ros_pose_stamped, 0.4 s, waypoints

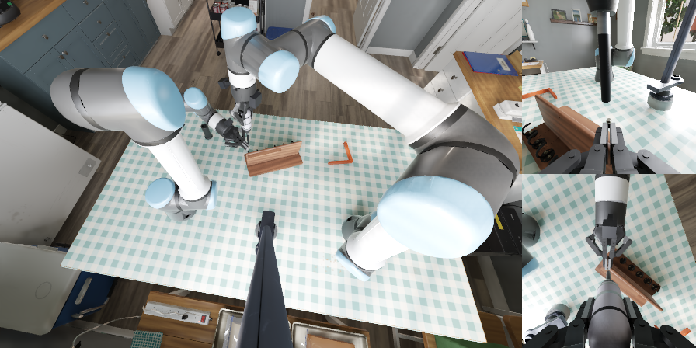R 338 127 363, 2 2 -100, 89 -45 1, 35. L 348 152 165, -48 -84 -24, -87 50 -1, 2. Camera -100 9 842, 42 6 -91, 15 -99 0
right_pose: {position: {x: 0.3382, y: 0.1273, z: 0.3625}, orientation: {x: -0.851, y: -0.525, z: -0.012, w: 0.004}}
right_gripper: {position: 0.0354}
left_pose: {position: {x: 0.3482, y: 0.1520, z: 0.1652}, orientation: {x: 0.392, y: -0.684, z: 0.311, w: 0.530}}
left_gripper: {position: 0.0020}

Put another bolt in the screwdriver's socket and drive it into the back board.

right_pose: {position: {x: 0.3291, y: 0.1340, z: 0.3525}, orientation: {x: -0.850, y: -0.526, z: -0.010, w: 0.004}}
right_gripper: {position: 0.0263}
left_pose: {position: {x: 0.3478, y: 0.1521, z: 0.1644}, orientation: {x: 0.393, y: -0.684, z: 0.311, w: 0.530}}
left_gripper: {position: 0.0004}
